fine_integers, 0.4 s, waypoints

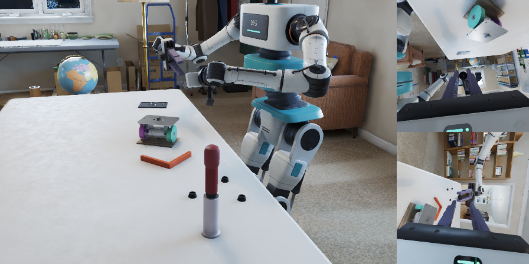R 451 -51 284, 0 97 -23, 15 23 96, 41. L 455 76 239, -3 -93 -36, 100 -3 -2, 24. Base. Camera 981 1400 572, -36 -87 -34, -92 39 0
45089,-5076,28398,-1795,-23895,-18858,4149,45525,7646,23877,14916,14661,-10455,2428,0,0,0

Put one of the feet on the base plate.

45089,-5110,28399,-1787,-23932,-18845,4149,44990,1576,26183,13316,14315,-12408,0,-15,-13,-4
